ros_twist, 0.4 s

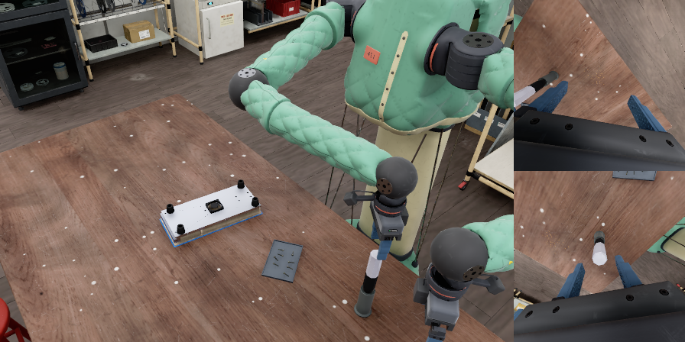R 592 404 269, 0 0 -100, -61 -79 0, 56. L 699 611 291, 0 0 -100, 81 58 0, 110. Base. Camera 1261 790 1061, -48 -62 -62, -79 61 0

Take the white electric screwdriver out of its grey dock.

right_twist: {linear: {x: -0.003, y: 0.001, z: -0.058}, angular: {x: -0.02, y: -0.01, z: 0.02}}
right_gripper: {position: 0.056}
left_twist: {linear: {x: 0.000, y: 0.000, z: 0.000}, angular: {x: 0.00, y: 0.00, z: 0.00}}
left_gripper: {position: 0.110}
cmd_vel: {linear: {x: 0.000, y: 0.000}, angular: {z: 0.000}}
